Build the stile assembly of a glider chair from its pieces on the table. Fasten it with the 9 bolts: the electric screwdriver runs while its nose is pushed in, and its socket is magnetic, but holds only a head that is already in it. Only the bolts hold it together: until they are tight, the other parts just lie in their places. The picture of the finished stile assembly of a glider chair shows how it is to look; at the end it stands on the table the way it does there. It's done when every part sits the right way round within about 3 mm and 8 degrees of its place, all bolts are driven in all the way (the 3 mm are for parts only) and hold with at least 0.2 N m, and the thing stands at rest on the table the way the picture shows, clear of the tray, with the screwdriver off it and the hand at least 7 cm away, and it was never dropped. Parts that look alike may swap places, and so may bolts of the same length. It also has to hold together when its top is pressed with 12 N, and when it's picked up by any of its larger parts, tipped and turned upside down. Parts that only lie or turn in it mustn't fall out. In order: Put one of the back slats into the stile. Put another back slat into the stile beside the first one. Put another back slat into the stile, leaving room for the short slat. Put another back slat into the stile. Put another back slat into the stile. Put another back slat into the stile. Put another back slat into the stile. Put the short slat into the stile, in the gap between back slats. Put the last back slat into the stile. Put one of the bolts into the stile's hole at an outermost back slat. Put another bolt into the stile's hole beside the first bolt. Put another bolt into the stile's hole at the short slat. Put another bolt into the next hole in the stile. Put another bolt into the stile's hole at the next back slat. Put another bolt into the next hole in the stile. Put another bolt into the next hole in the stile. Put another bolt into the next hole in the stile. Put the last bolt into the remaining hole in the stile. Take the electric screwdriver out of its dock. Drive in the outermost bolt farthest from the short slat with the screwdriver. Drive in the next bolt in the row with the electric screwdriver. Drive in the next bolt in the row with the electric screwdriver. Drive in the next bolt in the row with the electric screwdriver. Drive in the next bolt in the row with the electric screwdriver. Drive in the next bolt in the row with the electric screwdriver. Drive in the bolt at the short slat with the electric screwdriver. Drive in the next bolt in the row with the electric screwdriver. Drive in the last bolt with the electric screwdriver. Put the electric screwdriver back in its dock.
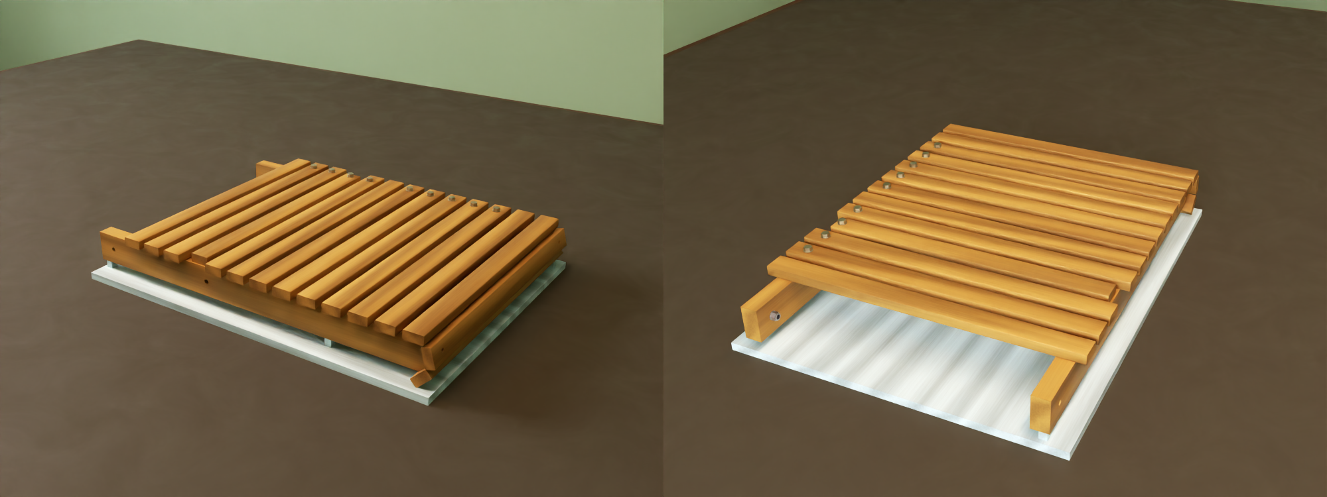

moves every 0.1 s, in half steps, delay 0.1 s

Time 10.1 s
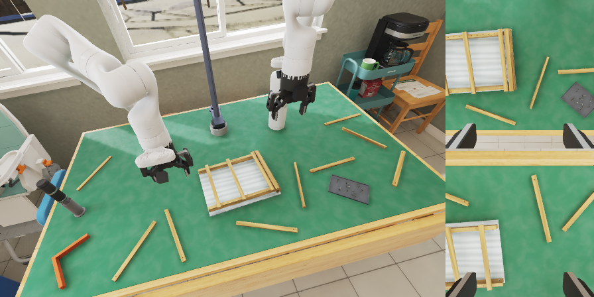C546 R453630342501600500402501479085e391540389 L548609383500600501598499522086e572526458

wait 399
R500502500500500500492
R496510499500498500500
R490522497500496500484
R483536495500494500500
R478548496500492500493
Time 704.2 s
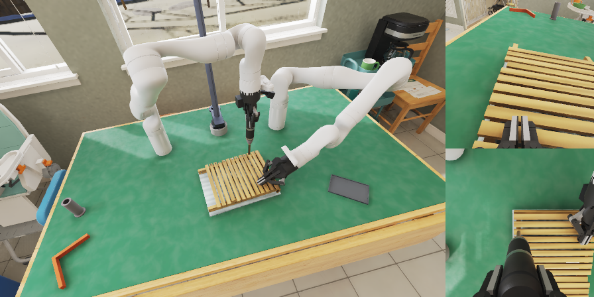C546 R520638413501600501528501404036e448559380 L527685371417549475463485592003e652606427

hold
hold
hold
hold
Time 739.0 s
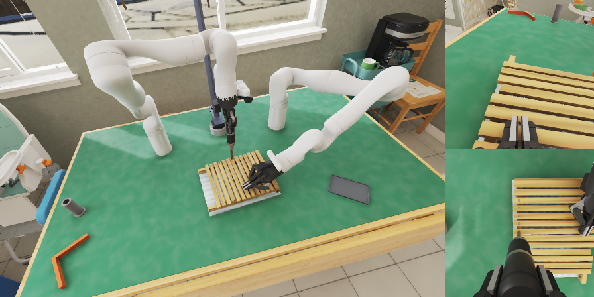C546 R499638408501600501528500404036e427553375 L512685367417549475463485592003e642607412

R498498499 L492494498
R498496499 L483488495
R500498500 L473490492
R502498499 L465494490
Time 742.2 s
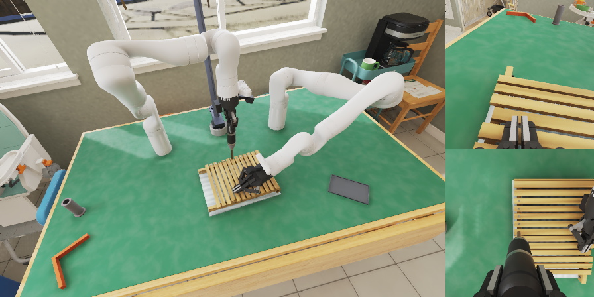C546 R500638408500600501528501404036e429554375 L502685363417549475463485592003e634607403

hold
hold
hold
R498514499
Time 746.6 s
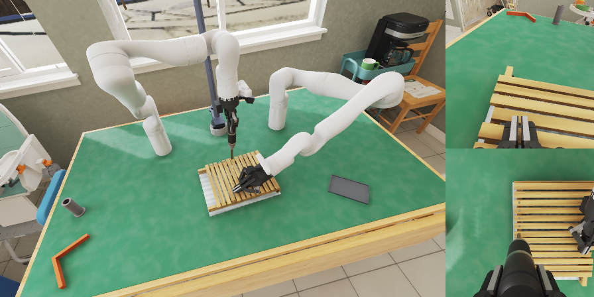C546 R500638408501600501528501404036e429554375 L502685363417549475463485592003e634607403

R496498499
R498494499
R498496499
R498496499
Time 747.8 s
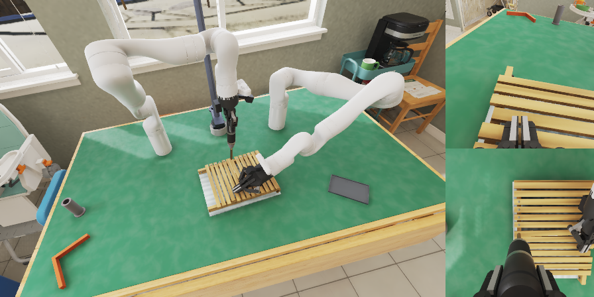C546 R500637408501600501529501404036e428553375 L502685363417549475463485592003e634607403

R498506499
R498508499
hold
R498508499
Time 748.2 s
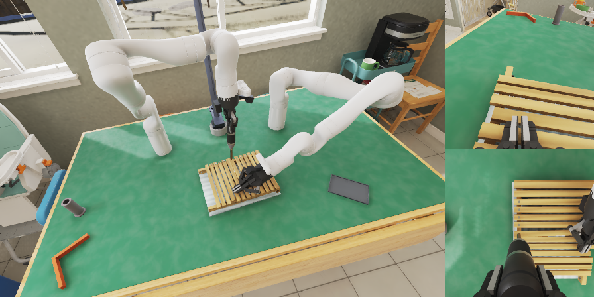C546 R500638408501600501529501404036e428553375 L502685363417549475463485592003e634607403

R500508500
hold
hold
R498508499
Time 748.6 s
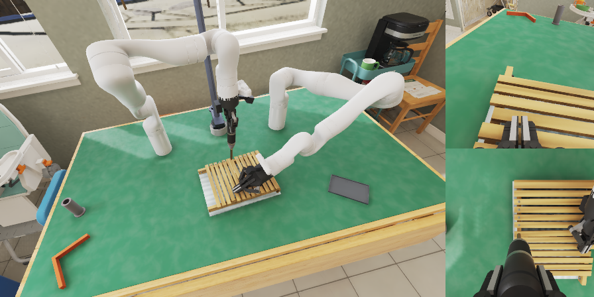C546 R500638408500600501529500404036e429553375 L502685363417549475463485592003e634607403

hold
hold
R498508499
hold
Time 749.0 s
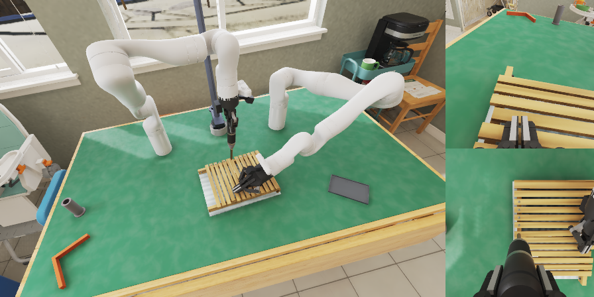C546 R500638408500600501529500404036e429553375 L502685363417549475463485592003e634607403

hold
hold
R497510497
hold
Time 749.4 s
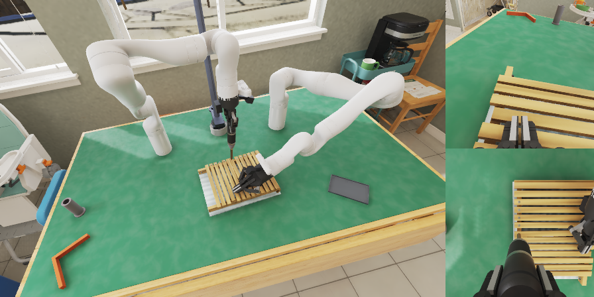C546 R500638408501600501529500404036e429553375 L502685363417549475463485592003e634607403

hold
hold
hold
R498510499
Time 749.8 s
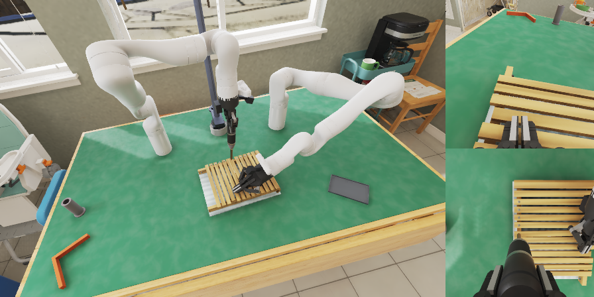C546 R500638408501600501529500404036e428553375 L502685363417549475463485592003e634607403

R498512499
hold
hold
hold
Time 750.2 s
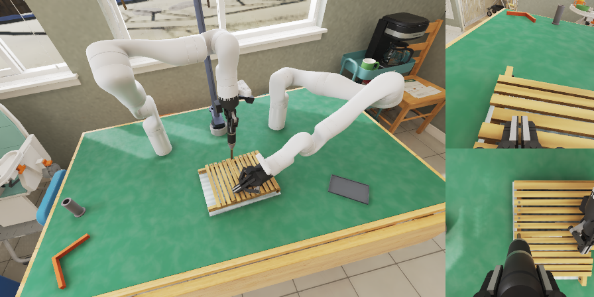C546 R500638408501600501529500404036e429553375 L502685363417549475463485592003e634607403

hold
hold
hold
R497514497
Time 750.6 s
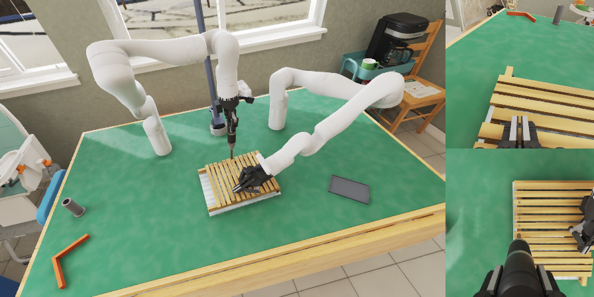C546 R500638408501600501529500404036e429553375 L502685363417549475463485592003e634607403

hold
hold
hold
hold
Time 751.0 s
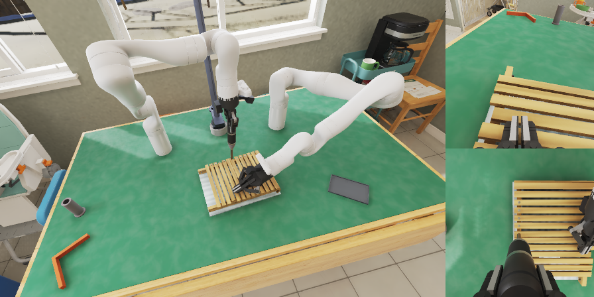C546 R500638408501600501529500404036e428553375 L502685363417549475463485592003e634607403

R496516499
hold
hold
hold
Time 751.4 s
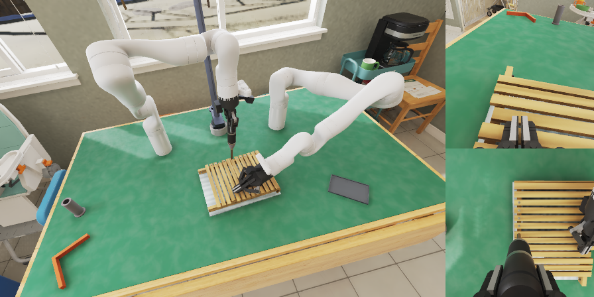C546 R500638408501600501529500404036e428553375 L502685363417549475463485592003e634607403

hold
hold
hold
hold
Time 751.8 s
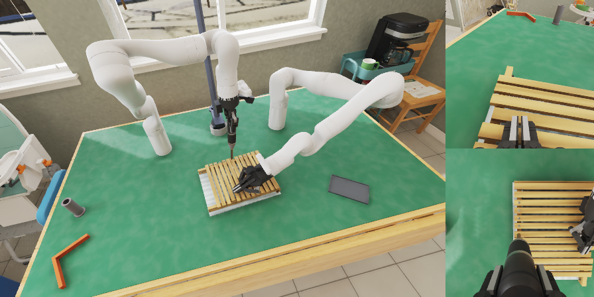C546 R500638408501600501529500404036e429553375 L502685363417549475463485592003e634607403

R496518499
hold
hold
hold
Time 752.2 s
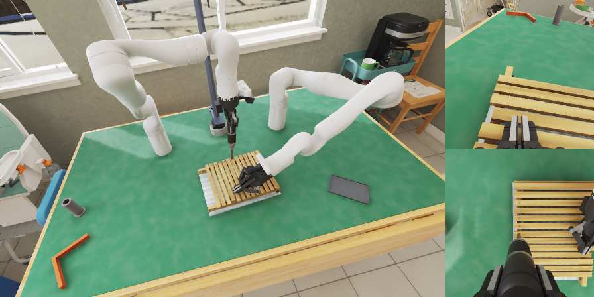C546 R500639408501600501529500404036e429553375 L502685363417549475463485592003e634607403

R497516497
hold
hold
hold
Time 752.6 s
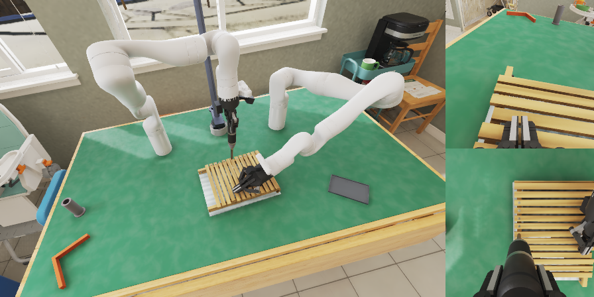C546 R500639408501600501529500404036e429553375 L502685363417549475463485592003e634607403

hold
hold
hold
hold
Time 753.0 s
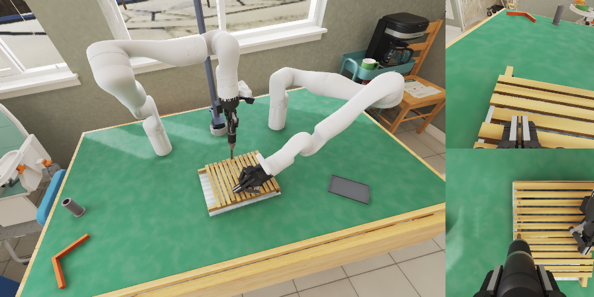C546 R500639408501600501529500404036e429553375 L502685363417549475463485592003e634607403

hold
R497510497
R497506497
R498502499
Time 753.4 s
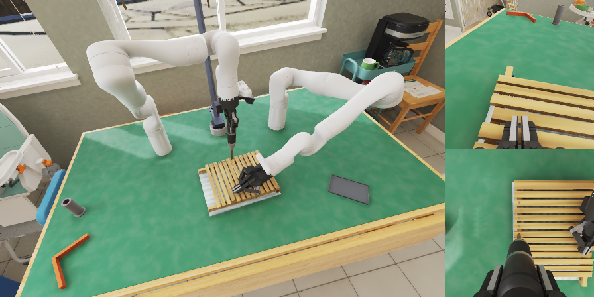C546 R500639408500600501529501404036e429553375 L502685363417549475463485592003e634607403

R500496500
R500492500
R499492498
R499492498
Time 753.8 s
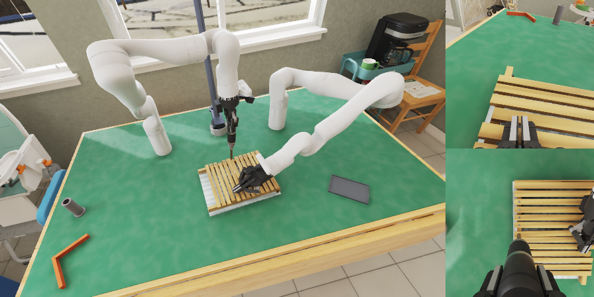C546 R500638408500600501529501404036e429553375 L502685363417549475463485592003e634607403

hold
hold
hold
R500500500
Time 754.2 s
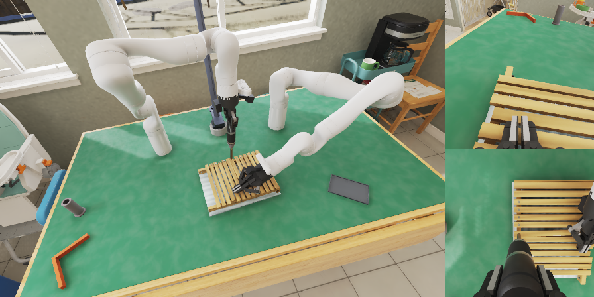C546 R500637408500600501528501404036e428553375 L502685363417549475463485592003e634607403

R500502500
R500502500
R500502500
R500502500
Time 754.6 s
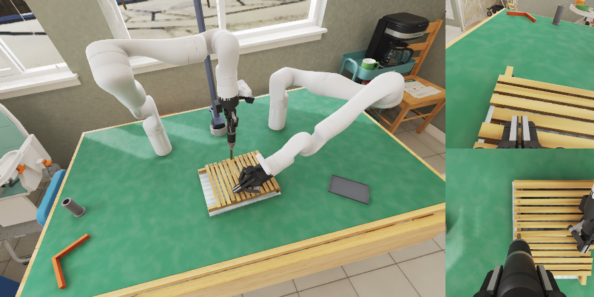C546 R500638408500600501528501404036e428553375 L502685363417549475463485592003e634607403

R500504500
hold
hold
hold
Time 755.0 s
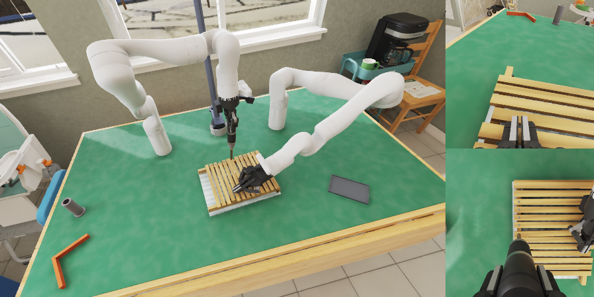C546 R500638408500600501528501404036e429553375 L502685363417549475463485592003e634607403

hold
hold
hold
R496502499
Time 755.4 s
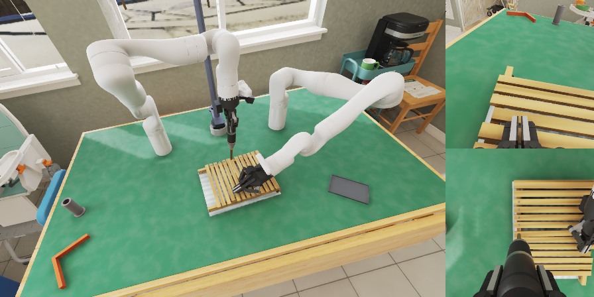C546 R500638408500600501528501404036e429553375 L502685363417549475463485592003e634607403

hold
R496504499
hold
hold
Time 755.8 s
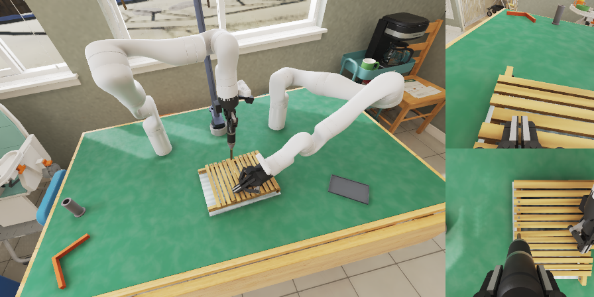C546 R500638408501600501528501404036e428553375 L502685363417549475463485592003e634607403

R499504498
Re506508493
R501504498
R500504500
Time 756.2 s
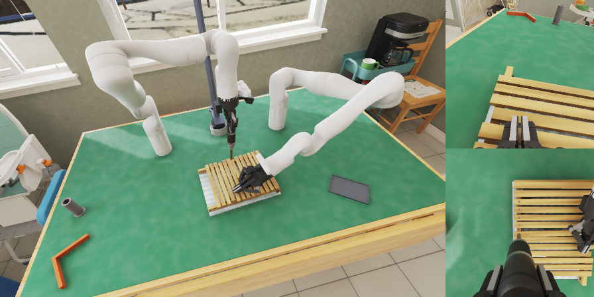C546 R500638408501600501528501404036e428554375 L502685363417549475463485592003e634607403

hold
R498506499
hold
R498506499
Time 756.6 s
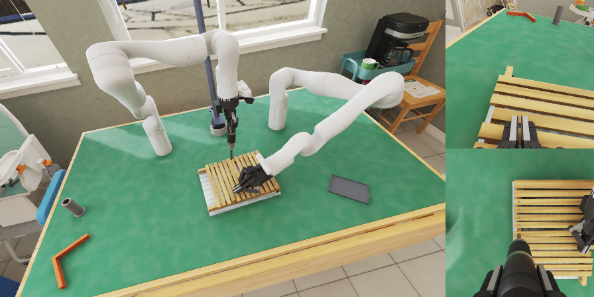C546 R500639408500600501529501404036e429554375 L502685363417549475463485592003e634607403

hold
R498506499
hold
hold
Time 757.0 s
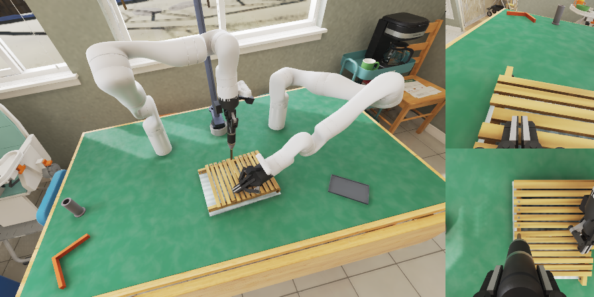C546 R500639408500600501528501404036e429554374 L502685363417549475463485592003e634607403

hold
hold
R498506499
hold
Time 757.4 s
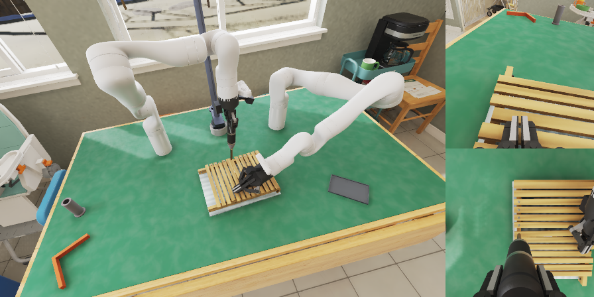C546 R500639408500600501528501404036e429554374 L502685363417549475463485592003e634607403

hold
R498508499
hold
hold
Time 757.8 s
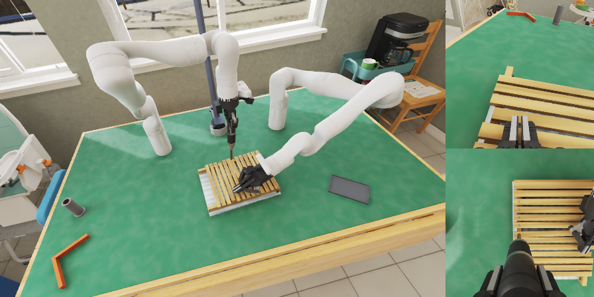C546 R500639408500600501528501404036e429554374 L502685363417549475463485592003e634607403

R498508501
hold
R498508499
hold
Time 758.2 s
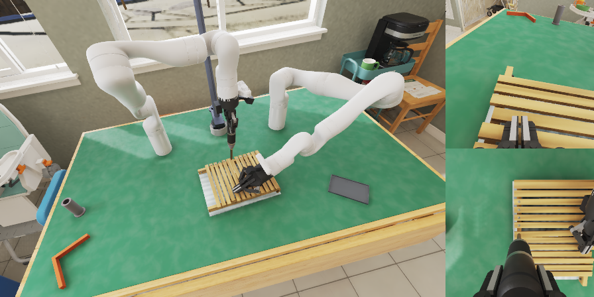C546 R500639408500600501529500404036e429554375 L502685363417549475463485592003e634607403

hold
hold
hold
hold
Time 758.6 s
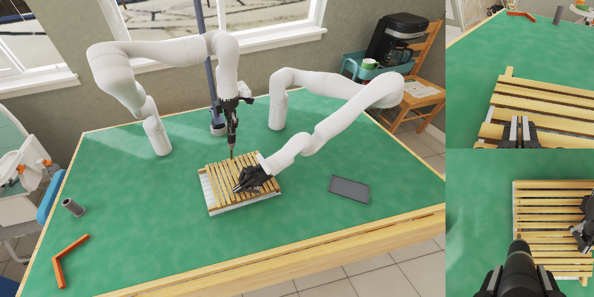C546 R500639408500600501529501404036e429554375 L502685363417549475463485592003e634607403

hold
hold
hold
R498510499
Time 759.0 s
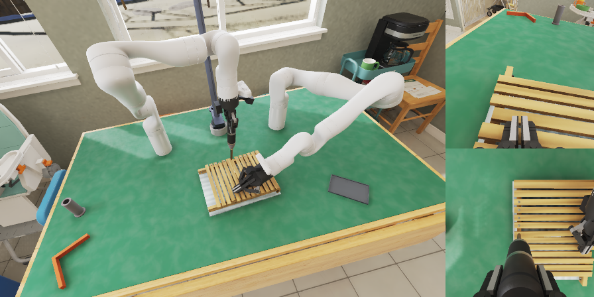C546 R500639408500600501529501404036e429554375 L502685363417549475463485592003e634607403

hold
hold
R499512498
hold
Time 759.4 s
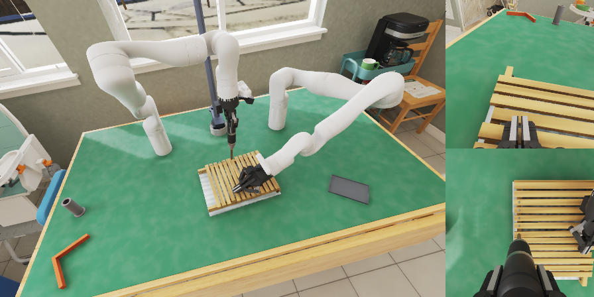C546 R500639408501600501529500404036e429554375 L502685363417549475463485592003e634607403

hold
R496512499
hold
hold
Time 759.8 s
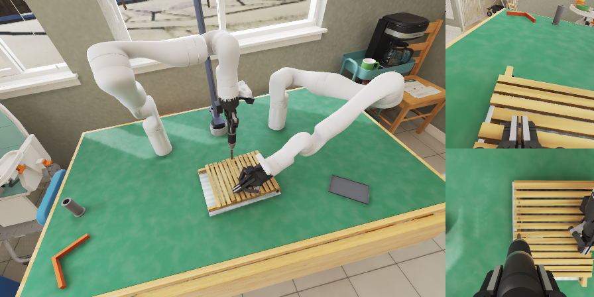C546 R500639408501600501529500404036e429554375 L502685363417549475463485592003e634607403

hold
hold
R496514499
hold
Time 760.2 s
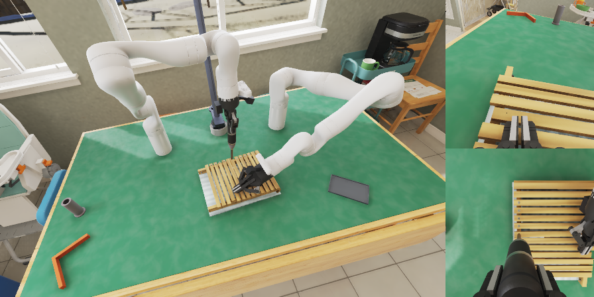C546 R500639408501600501529500404036e429554375 L502685363417549475463485592003e634607403

hold
R497514497
hold
hold
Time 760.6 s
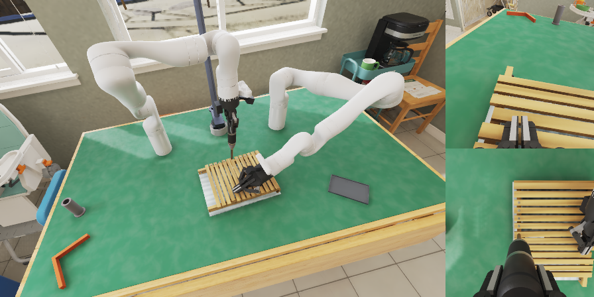C546 R500639408501600501529501404036e429554375 L502685363417549475463485592003e634607403

hold
hold
hold
hold
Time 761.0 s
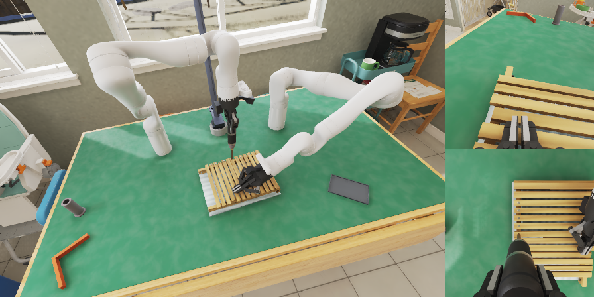C546 R500639408501600501529500404036e429554374 L502685363417549475463485592003e634607403

hold
R496512499
R496508499
R498502499
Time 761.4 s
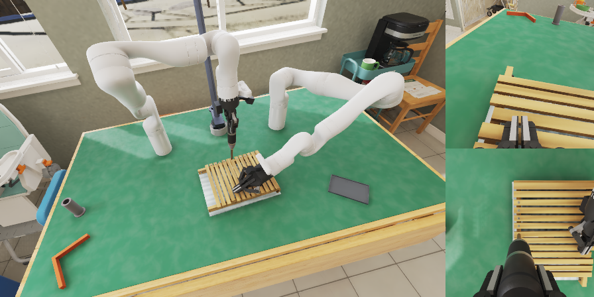C546 R500639408501600501529500404036e429554374 L502685363417549475463485592003e634607403

R498496499
R500492500
R500492500
R500492500
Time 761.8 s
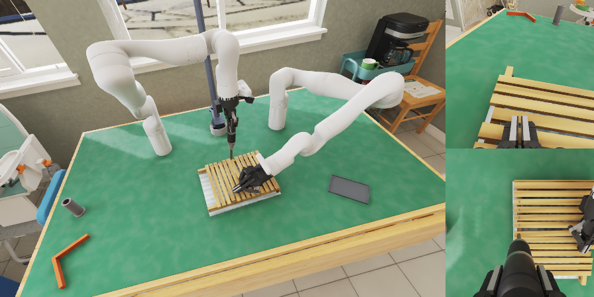C546 R500638408500600501529501404036e429554375 L502685363417549475463485592003e634607403

hold
R498494499
R498498499
hold
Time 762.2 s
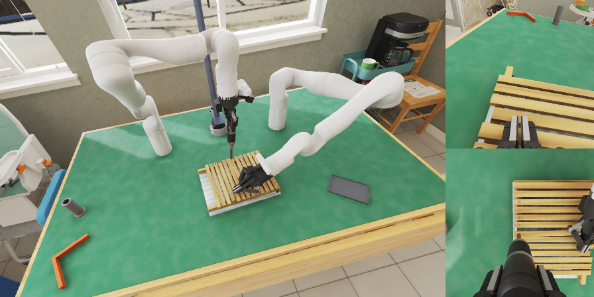C546 R500637408501600501528501404036e428553375 L502685363417549475463485592003e634607403

R500500500
R500502500
R498502499
R498502499
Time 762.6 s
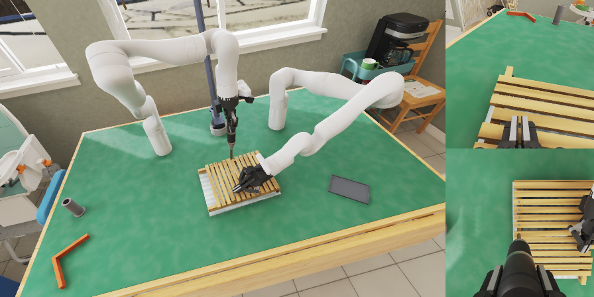C546 R500638408501600501528501404036e428553375 L502685363417549475463485592003e634607403

R498502499
R500504500
hold
R500504500
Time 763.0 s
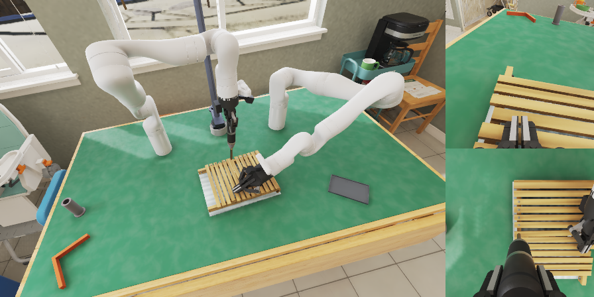C546 R500638408500600501528500404036e428553375 L502685363417549475463485592003e634607403

R500504500
R502504501
hold
hold
